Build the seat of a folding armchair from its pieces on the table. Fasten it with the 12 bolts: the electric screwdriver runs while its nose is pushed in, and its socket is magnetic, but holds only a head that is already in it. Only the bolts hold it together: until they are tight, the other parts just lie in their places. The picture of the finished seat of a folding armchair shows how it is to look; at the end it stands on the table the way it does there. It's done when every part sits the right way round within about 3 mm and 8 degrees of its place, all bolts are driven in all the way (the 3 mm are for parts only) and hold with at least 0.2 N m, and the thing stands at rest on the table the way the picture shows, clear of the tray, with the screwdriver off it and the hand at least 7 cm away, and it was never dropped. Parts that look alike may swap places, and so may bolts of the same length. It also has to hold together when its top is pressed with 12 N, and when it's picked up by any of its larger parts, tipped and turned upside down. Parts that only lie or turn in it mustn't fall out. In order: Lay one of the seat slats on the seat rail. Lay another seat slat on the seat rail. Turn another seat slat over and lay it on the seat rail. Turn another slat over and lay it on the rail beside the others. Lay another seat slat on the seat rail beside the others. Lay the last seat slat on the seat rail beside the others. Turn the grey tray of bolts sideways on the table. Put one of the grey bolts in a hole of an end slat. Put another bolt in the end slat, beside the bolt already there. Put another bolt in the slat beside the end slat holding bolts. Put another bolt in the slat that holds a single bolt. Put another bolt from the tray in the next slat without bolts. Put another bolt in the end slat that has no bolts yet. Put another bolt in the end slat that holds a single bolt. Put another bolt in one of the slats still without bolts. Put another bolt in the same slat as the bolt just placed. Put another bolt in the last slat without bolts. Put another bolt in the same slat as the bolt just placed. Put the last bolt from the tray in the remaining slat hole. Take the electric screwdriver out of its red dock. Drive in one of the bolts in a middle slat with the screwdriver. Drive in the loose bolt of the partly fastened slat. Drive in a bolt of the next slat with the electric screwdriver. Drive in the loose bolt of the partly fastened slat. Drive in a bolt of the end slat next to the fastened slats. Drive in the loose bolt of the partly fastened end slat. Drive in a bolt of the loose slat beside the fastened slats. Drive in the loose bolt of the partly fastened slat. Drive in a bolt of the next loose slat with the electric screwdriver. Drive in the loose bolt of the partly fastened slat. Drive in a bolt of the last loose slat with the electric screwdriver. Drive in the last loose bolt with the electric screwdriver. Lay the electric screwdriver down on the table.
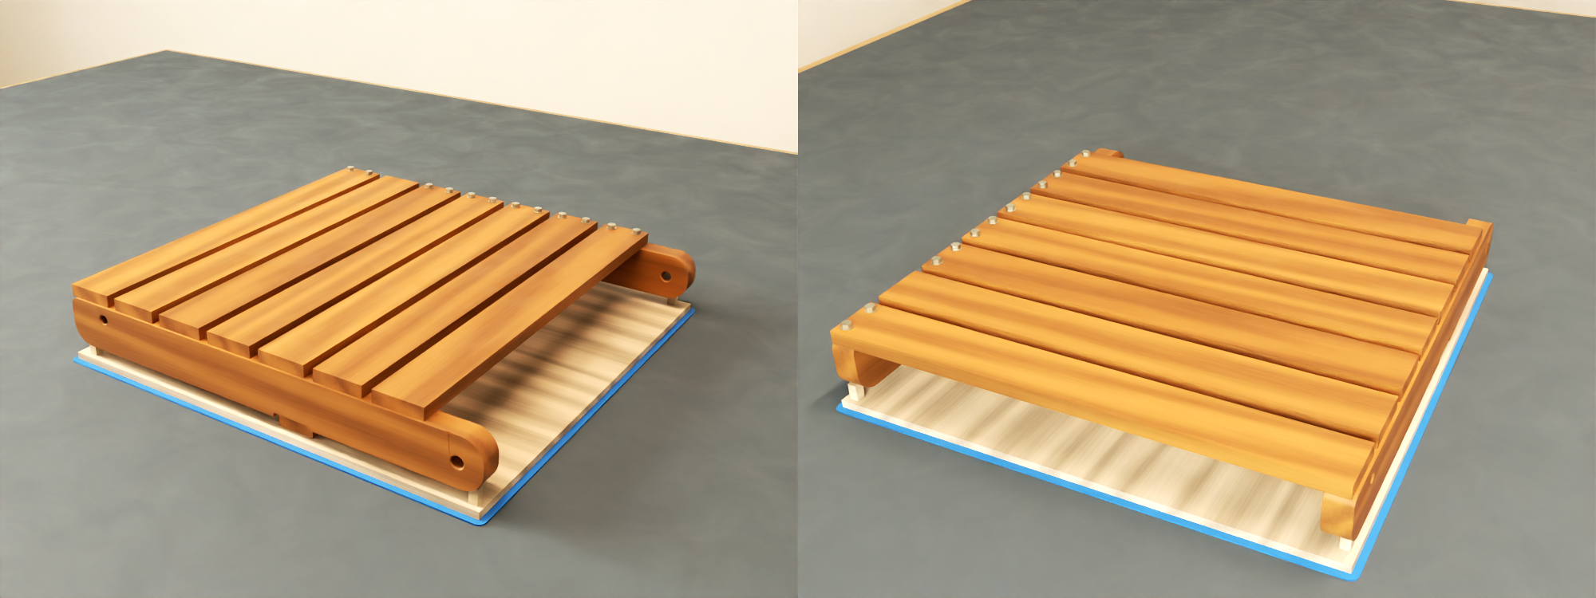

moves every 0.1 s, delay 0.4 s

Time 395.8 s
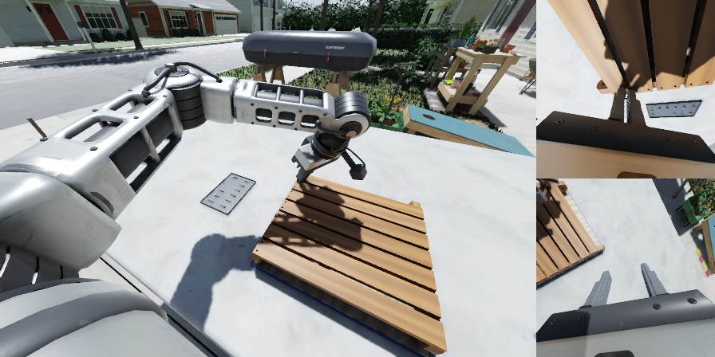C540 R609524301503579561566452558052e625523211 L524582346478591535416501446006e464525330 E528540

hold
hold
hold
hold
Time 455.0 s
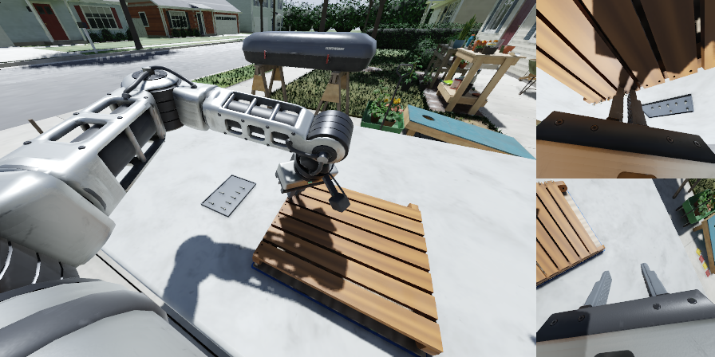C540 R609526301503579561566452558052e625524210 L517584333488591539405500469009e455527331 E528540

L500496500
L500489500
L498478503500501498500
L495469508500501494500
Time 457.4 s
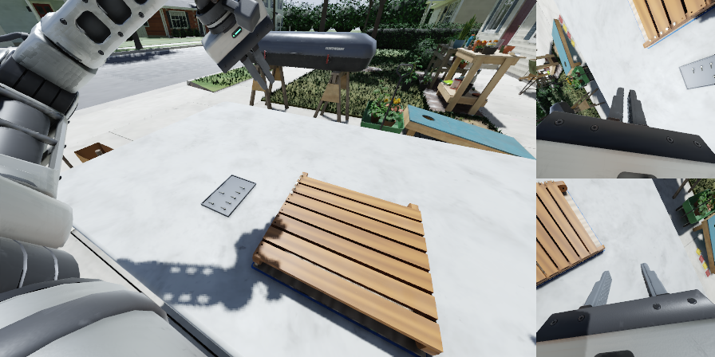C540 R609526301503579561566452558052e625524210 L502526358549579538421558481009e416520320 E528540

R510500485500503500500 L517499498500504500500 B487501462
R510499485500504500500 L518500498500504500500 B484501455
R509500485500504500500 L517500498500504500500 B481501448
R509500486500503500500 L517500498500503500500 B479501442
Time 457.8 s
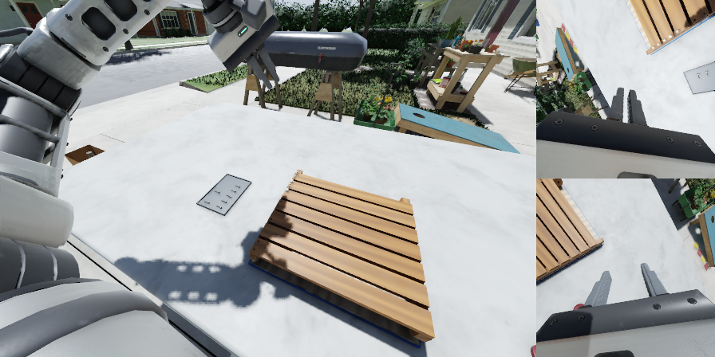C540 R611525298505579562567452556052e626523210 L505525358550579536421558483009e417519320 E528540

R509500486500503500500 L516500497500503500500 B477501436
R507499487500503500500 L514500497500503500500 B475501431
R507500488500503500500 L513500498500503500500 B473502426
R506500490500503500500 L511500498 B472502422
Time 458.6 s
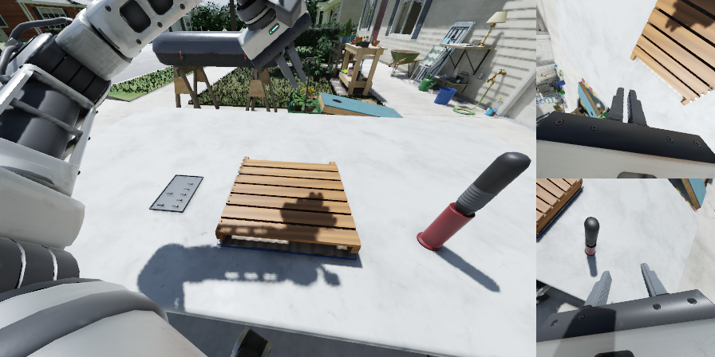C540 R618525286511578561572452549052e627526203 L519525356553579530419558491009e425516324 E528540

L501500500500501500500 B470502417
B471502418
R500500501 L499499500500500500500 B471502420
R498500503 L496499501500499500500 B472502423
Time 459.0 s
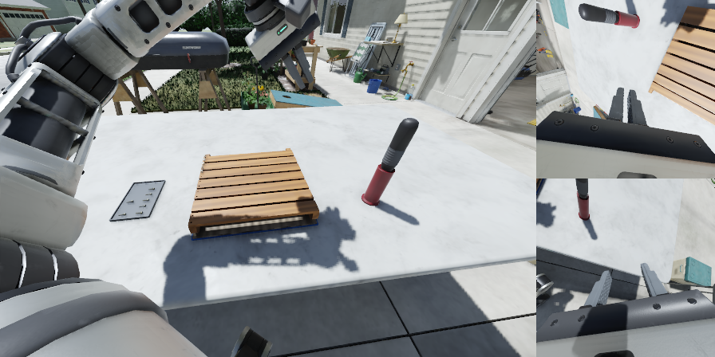C540 R620525284512578561573452548052e627526200 L522525355554579530419558493009e427516325 E528540

R497500506 L494500501 B474502427
R496501507499499500500 L492500501500498500500 B476502431
R495500509499498500500 L490501503 B478501437
R494500510500497500500 L489500502500498500500 B479501443
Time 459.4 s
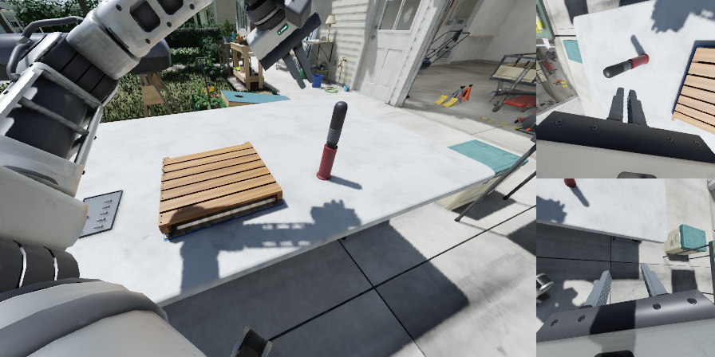C540 R620525284512578561573452548052e626526199 L522525355554579530419558493009e428516325 E528540

R494500511500497500500 L488500502500497500500 B482501450
R492500513500497500500 L485500502500497500500 B484501457
R492500514500497500500 L483501503500497500500 B487500465
R491501514500497500500 L483500502500497500500 B490500473
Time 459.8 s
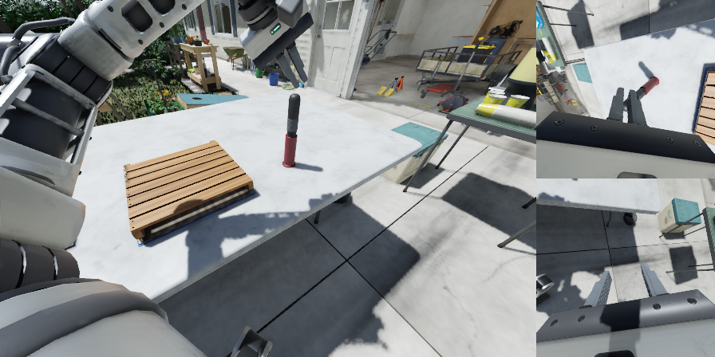C540 R618525287511579561572452550052e626526201 L518525356553579531419558491009e426517324 E528540

R491500515500497500500 L483500502500496500500 B494500481
R490500516500496500500 L482500503500496500500 B497500489
R489500516500496500500 L482500502500496500500 B501500497
R491501514500497500500e499495511 L484500501500497500500 B510500500
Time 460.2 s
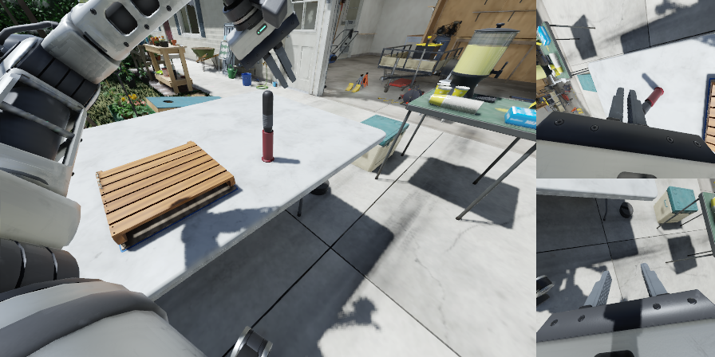C540 R615525292508579561570452553052e626525204 L512525357552579533420558487009e423518323 E528540

R493501511500497500500 L488501501500498500500 B522500501
L495502502 B535500500
R499501503 L498501502499499500500 B545500500
B554500500
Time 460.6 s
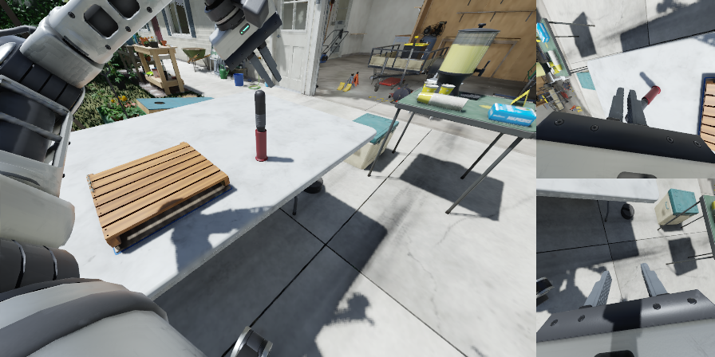C540 R610525299504579562567452557052e625524208 L504525358550579537420558483009e418519321 E528540

B560500500
B564500500
B566500500
B565500500
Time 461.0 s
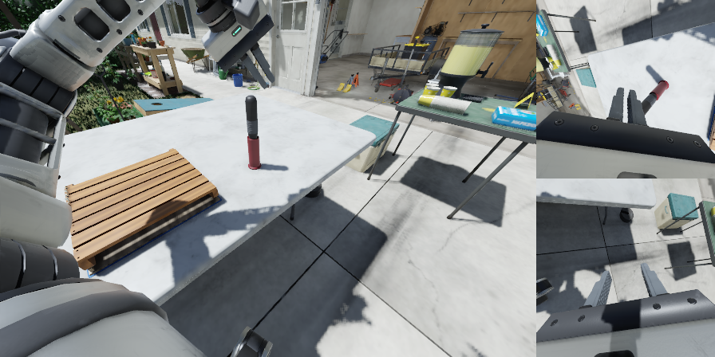C540 R609526301503579562566452558052e624524208 L502525358549579537421558481009e414520317 E528540

B560500500
B554500500
B546500500
B536500500
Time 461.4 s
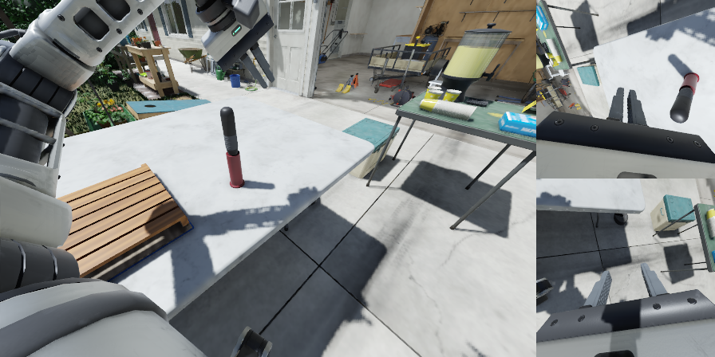C540 R609526301503579562566452558052e624523207 L502525358549579537421558481009e414520316 E528540

B524500500
B511500500
R499499500 B502500503
R497499502500499500500 L496499499501499500500 B499500509
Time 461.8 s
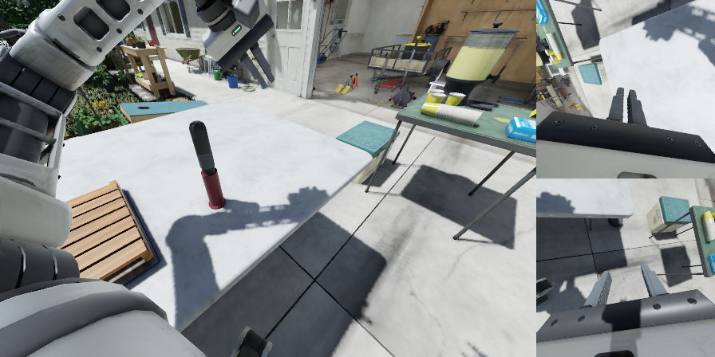C540 R609526301503579562566452558052e624523208 L502526358549579537421558481009e415520317 E528540

R494500507500498500500 L490500500500498500500 B500500518
R491501512500497500500 L485501501500497500500 B500500526
R489500514500497500500 L482500500500497500500 B500500534
R489500513500497500500 L482499499500496500500 B500500542
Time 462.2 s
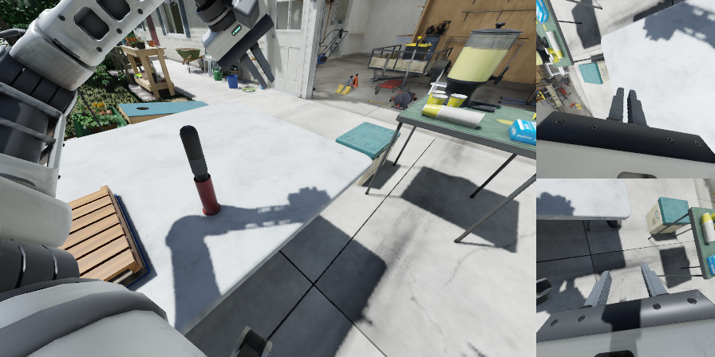C540 R609526301503579562566452558052e625523210 L502525358549579537421558481009e416520320 E528540

R489500514500496500500 L482500500500496500500 B501500550
R489500514500496500500 L483501500500497500500 B501500556
R489500512500497500500 L484500499500497500500 B500500562
R490500510500497500500 L485499499500497500500 B500500568
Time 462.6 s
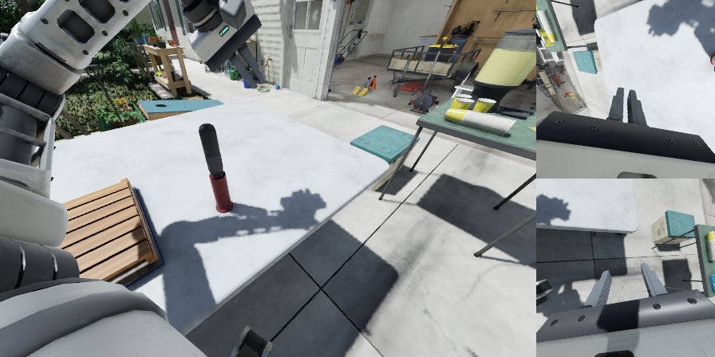C540 R605526306500579562563452561052e625523213 L495525358547579539422558478009e414521319 E528540

R491500510501497500500 L487499499500497500500 B500500573
R492500509501497500500 L488501499500497500500 B500500577
R493500507 L490501499500498500500 B500500580
R494499506500499500500 L491500499500498500500 B500500582
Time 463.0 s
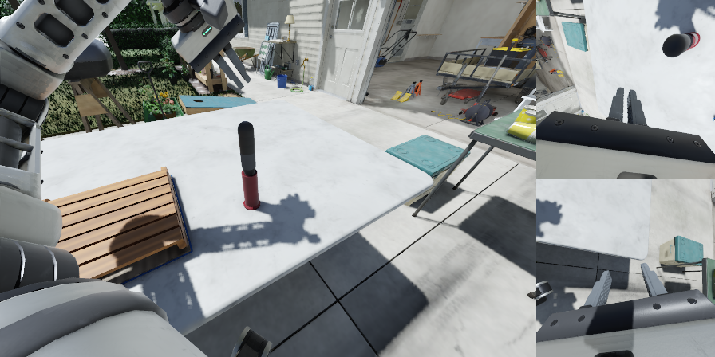C540 R600526311497579561560453564052e624522217 L488525357545579542423558474009e410522316 E528540

R496500505500499500500 L494500499 B500500583
R497500503 L496500499 B500500584
L497500500 B500500584
L499500500 B500500582
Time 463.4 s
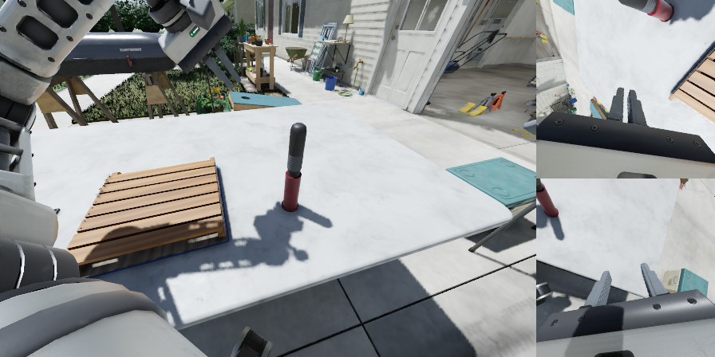C540 R597526315495579562558452566052e623522220 L483525357544578544424559471009e407523315 E528540

R501500499 L501500500 B500500580
R502500498 L504500500 B500500577
R503500496 L505500501 B500500574
R505500495500501500500 L507500501500501500500 B500500569
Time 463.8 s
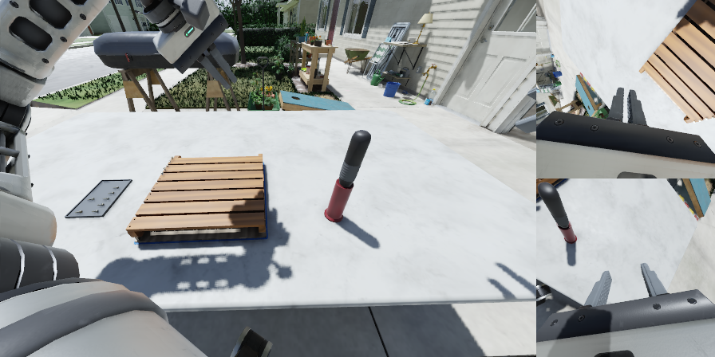C540 R596526316494579562557452567052e622522222 L482525357544579544424558471009e406524313 E528540

R506500493500502500500 L509500501500502500500 B500500564
R507500492500503500500 L511500501500503500500 B500500558
R509500491500503500500 L512500501500503500500 B500500551
R510500490500503499500 L514500500500503500500 B500500544
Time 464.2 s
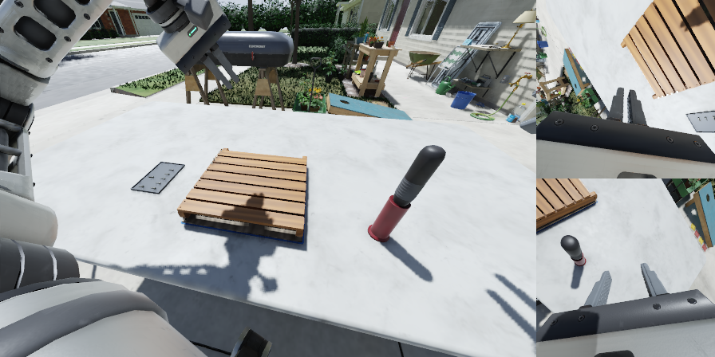C540 R597526315494579562557452566052e622522222 L483525357544579544424558471009e406523314 E528540

R510500488500503500500 L516500500500503500500e509494506 B500500536
R511499488500503500500 L516500501500503500500 B500500528
R511500487500503500500 L517499501500503500500 B500500520
R511500486500504500500 L518500501500504501500 B500500512
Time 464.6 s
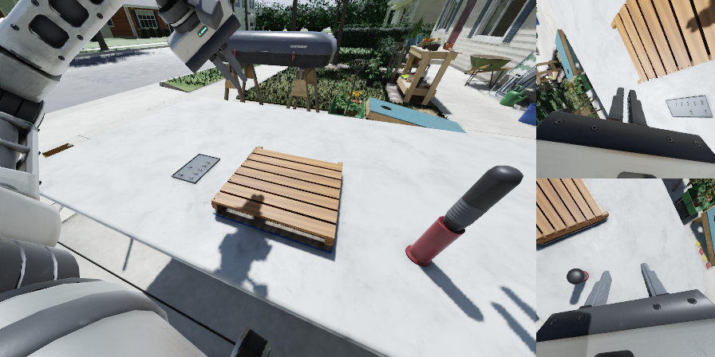C540 R600526311497579562560452564052e623522220 L488525357546578542423559474009e408523315 E528540

R512501485500504500500 L519500500500504500500
R511500487500503500500 L517500499500503500500
R507500490500502500500 L512500499500502500500
R504500494500502500500 L507500500500502500500
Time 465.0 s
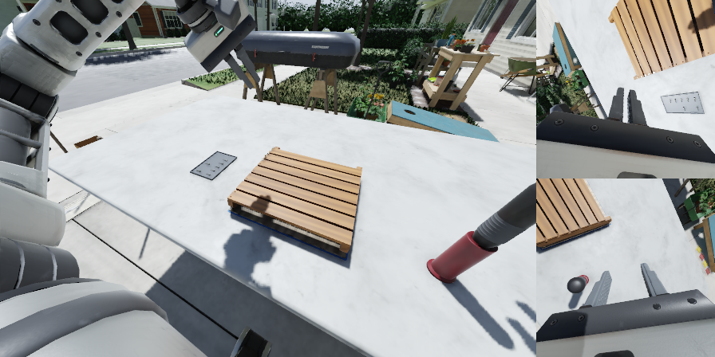C540 R605526306500579562563452561052e625523216 L495526358547579539422558477009e411521317 E528540

hold
hold
hold
L500500500
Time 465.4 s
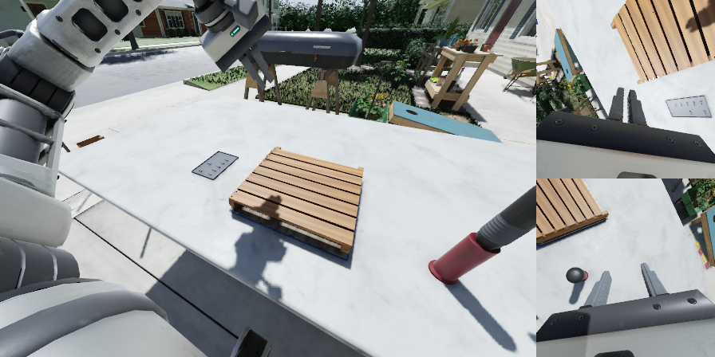C540 R608526301503578562565452558052e625524211 L501526358549579537421558481009e415520319 E528540

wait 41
L500500500500500500503
L499502500499497500500
L497505501497493499500
L495508502495488498500
L494510503493485498500
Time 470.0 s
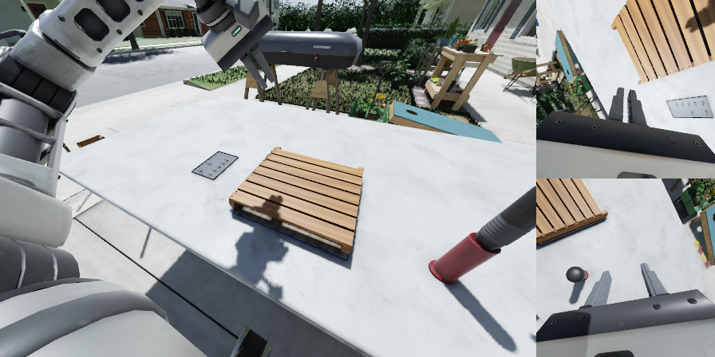C540 R609526301503579562566452558052e625524211 L502526358549579537421558481009e416520319 E528540

L493511503493483498500
L493512502493482498500
L493512502493482498500
L494512502493483498500
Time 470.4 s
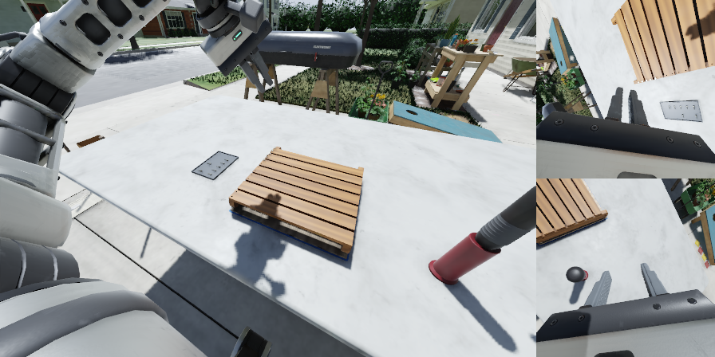C540 R609526301503578562566452558052e625524211 L500528358546580539425558468012e415520319 E528540

L494511502493483498500
L493511503493483498500
L493511503494482498500
L493511503495482498500
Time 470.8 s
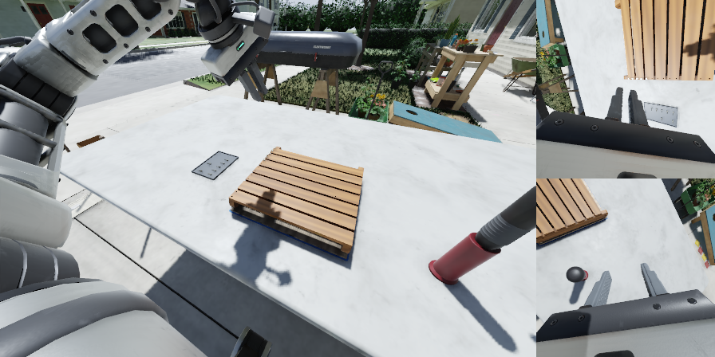C540 R609526301503579562566452558052e625524211 L497533359538583541438556444012e415521319 E528540

L493511502495482498500
L493512502496482498500
L493512502496482498500
L494511502496482497500
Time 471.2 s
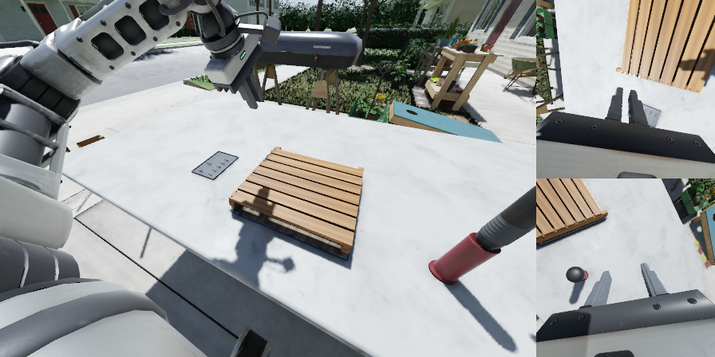C540 R609526301503579562566452558052e625524211 L494538360530586542457551425012e415521320 E528540

L494511503496482497500e500498500
L493511502497482498500
L493511502497481498500
L493511502498481497500
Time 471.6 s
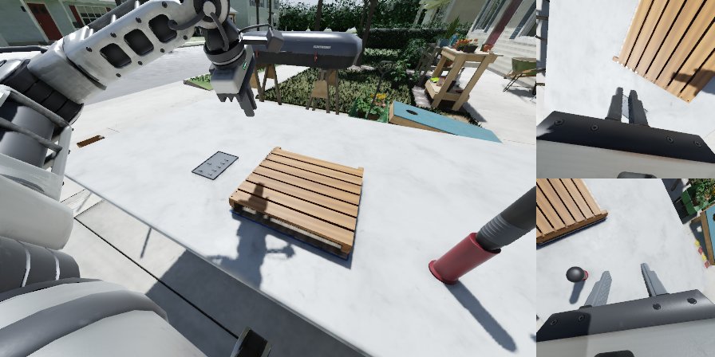C540 R609526301503578562566452558052e625524211 L491543361521588543481547414012e416522320 E528540

L493511503498482497500
L493511502499482498500
L493511502499481498500
L493511502499481497500
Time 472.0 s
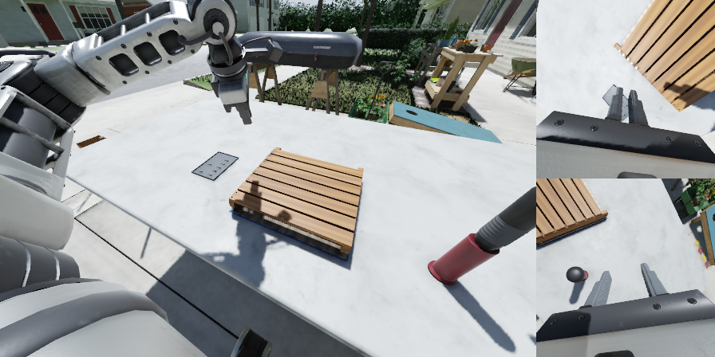C540 R609526301503578562566452558052e625524210 L489548362512589543507543410012e416523320 E528540

L493511503500481497500
L493511503500481497500
L493511502500482497500
L493511502500482498500
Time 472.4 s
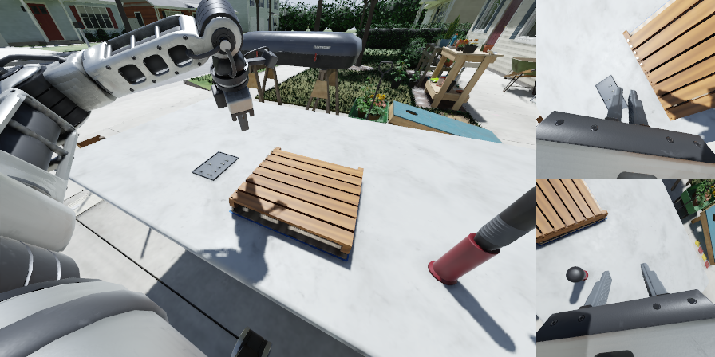C540 R609526301503579562566452558052e625524210 L486553363504590544533540415012e417524321 E528540

L493511502501481498500
L493510502502481497500
L493510502503482497500
L493510502503482498500
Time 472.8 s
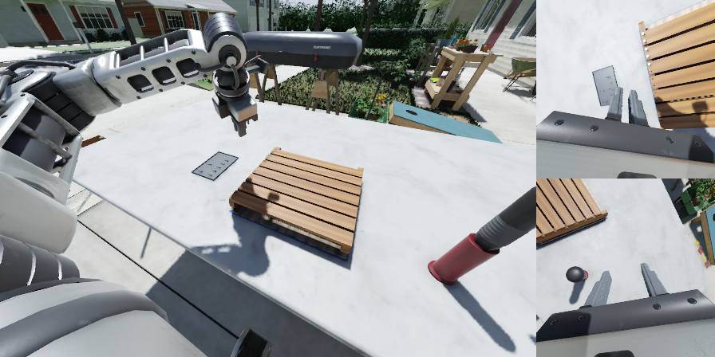C540 R609526301503578562566452558052e625524210 L483558364496590544557538427012e417526322 E528540

L494510502503482498500
L493510502502482497500e503500501
L493511502503481497500
L493510502504481497500
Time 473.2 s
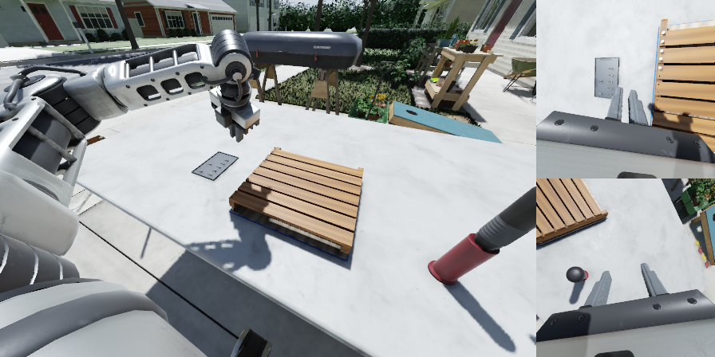C540 R609526301503578562566452558052e625524210 L480562365487589544576537447012e418527322 E528540

L494511502504482498500
L493511502504482498500
L493511502505482498500
L493510502506483498500
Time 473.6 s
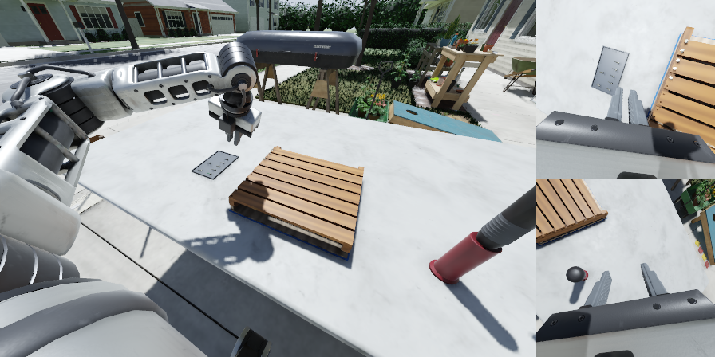C540 R609525301503579562566452558052e625524211 L477565366478588543589536472012e420527323 E528540

L493510503506483498500
L493511502506482498500
L494511502507482498500
L493510502507483498500
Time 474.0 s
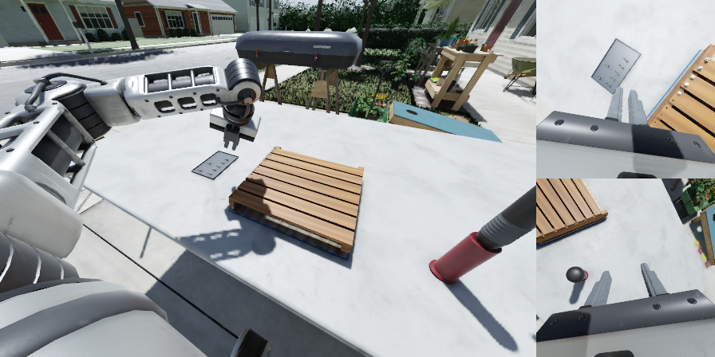C540 R609525301503578562566452558052e625524211 L474570367470586542594534499012e421529324 E528540

L493510502507483498500
L494511501507483497500
L494511501508483498500e504499502
L493510502508483498500
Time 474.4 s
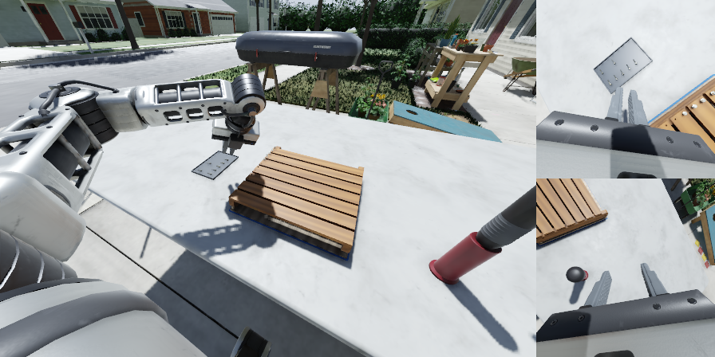C540 R609525301503579562566452558052e625524211 L471575368461582541592530527012e423532325 E528540

L493509502509484498500e504499502
L493511502509484498500
L494509502510484498500e506497502
Re500502502 L493510502509484499500
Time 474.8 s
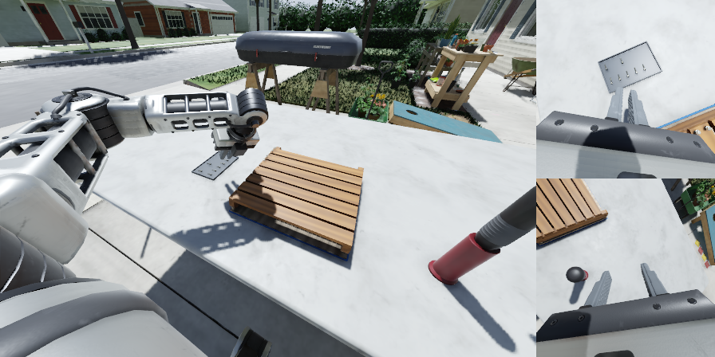C540 R609527301503578562566452558052e625525211 L468580369454579539582522552012e424535325 E528540

L493511501509484499500e507499503
L493513502509484499500e507496503
L494512503508488498500
L493520503504492499500
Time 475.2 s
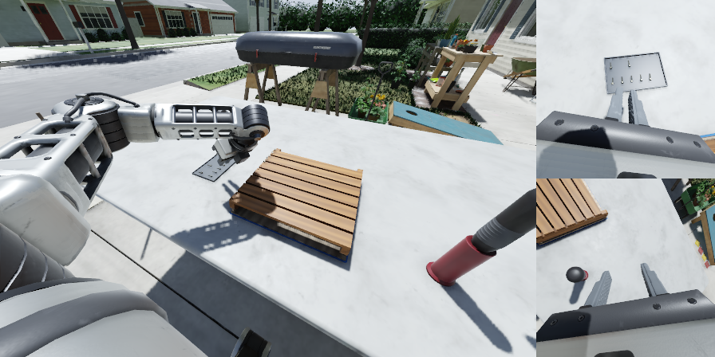C540 R609529301503578562566452558052e626526210 L465587370447575538567511573012e426537326 E528540

L495516502502496500500
L498507501
hold
hold
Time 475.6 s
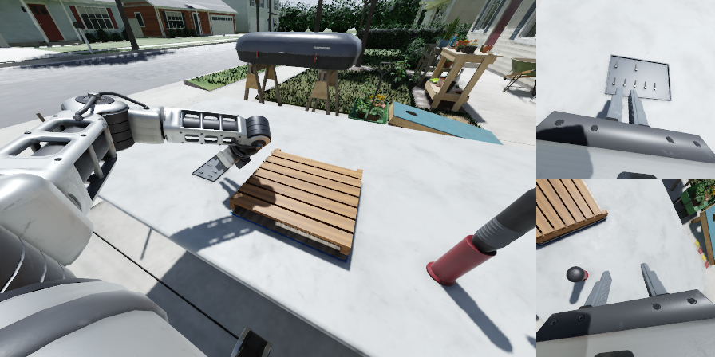C540 R609528301503578562566452558052e626525210 L462592371440572535551501586012e429535327 E528540

hold
hold
hold
hold
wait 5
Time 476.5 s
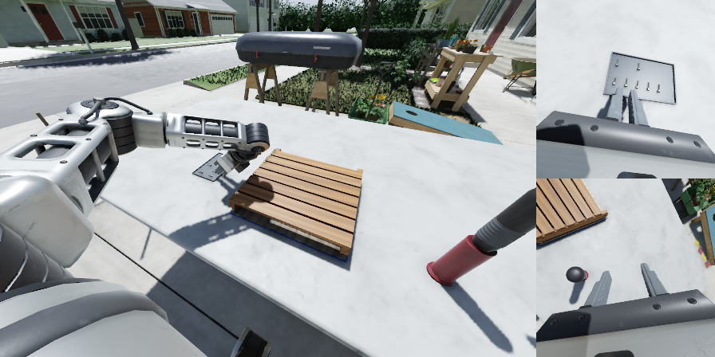C540 R609528301503578562566452558052e626525210 L461595371439572535549500587012e429537327 E528540

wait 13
L499500500
L493502503
L487504507
L485505508
L487506507
L492506504
L497505502
L500504500
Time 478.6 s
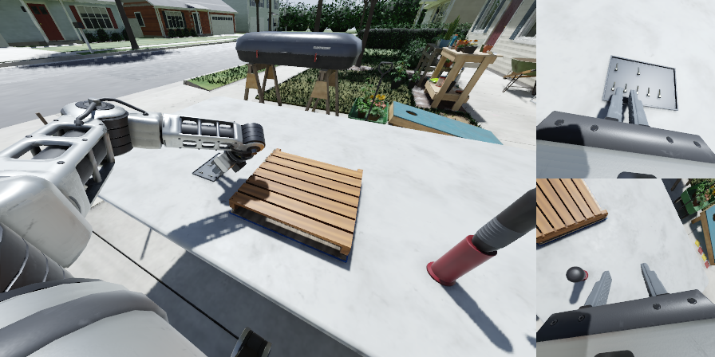C540 R609528301503578562566452558052e626525210 L458596373439572535549500587012e427537327 E528540

L501503500
hold
hold
L500502500499501499488
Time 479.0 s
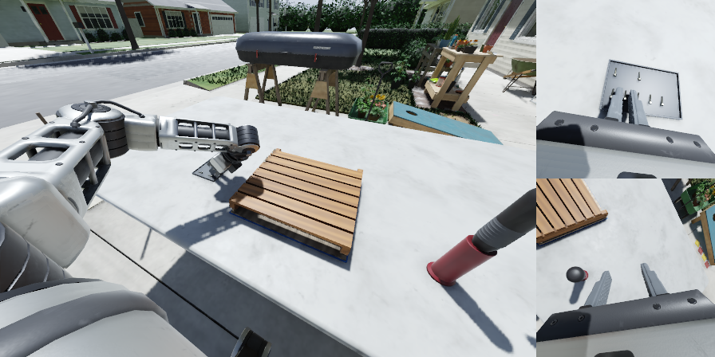C540 R609528301503578562566452558052e626525210 L455598374439572535549500587012e425538326 E528540

hold
hold
hold
hold
hold
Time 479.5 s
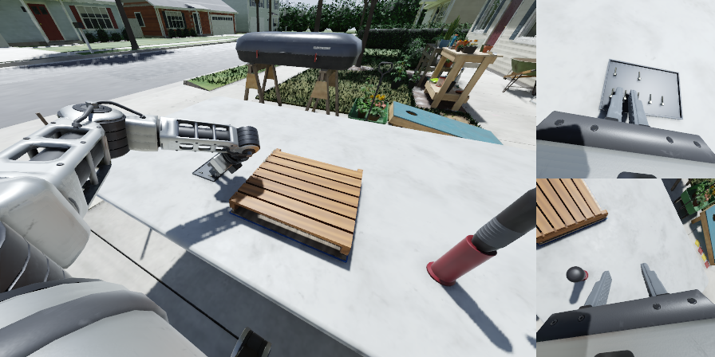C540 R609528301503578562566452558052e626526210 L455598375440572535550500587011e425538326 E528540

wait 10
L501496499
L501485499499500498500
L503480495498499495500
L506486488495499490500
L508493484493500486500
L509495482492500484500
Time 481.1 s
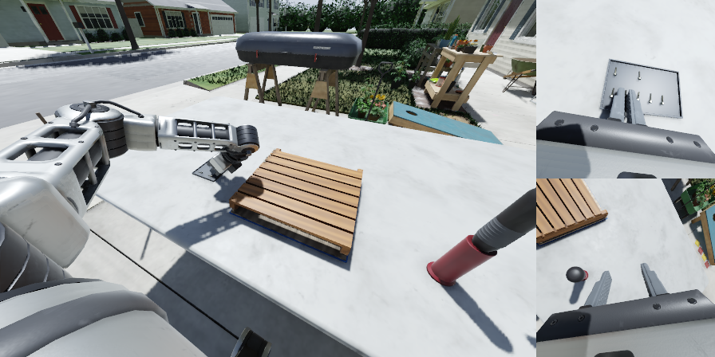C540 R609528301503579562566452558052e626525210 L455597374440572535550500586006e425538326 E528540

L510496481491499483500
L510496480491499483500
L510496480491499483500
L510495480491500483500
